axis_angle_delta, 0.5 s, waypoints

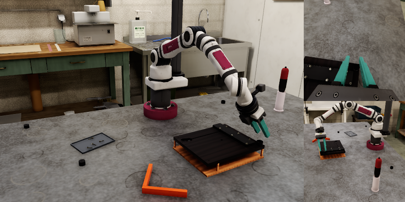R 503 172 93, -9 61 -79, 99 15 1, 30. Camera 1182 -538 537, -87 36 -34, 38 92 0

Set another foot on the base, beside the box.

position: -7.1 9.1 -0.6; rotation: 0.00 0.01 1.00 15.8; gripper: 3.4
